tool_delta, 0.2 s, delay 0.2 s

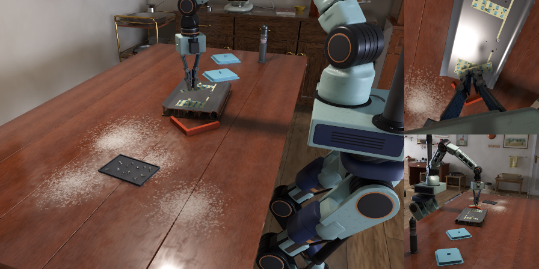R -40 442 1171, 1 100 1, 94 -1 33, 7. Base. Camera 554, 0 49 87, 100 0 0

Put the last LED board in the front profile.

R582546504500500529493 B500500500
